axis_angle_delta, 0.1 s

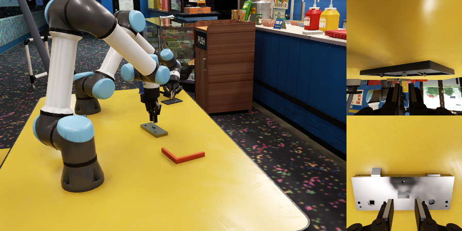R 383 -4 73, 1 -1 -100, 32 -95 1, 29. L 573 477 39, -27 -83 -49, 95 -31 0, 11. Camera 168 -1568 618, 19 93 -32, 98 -21 -3

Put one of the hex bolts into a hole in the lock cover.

right rotation: -0.61 0.79 -0.06 0.1
left position: -0.1 -0.3 -0.8
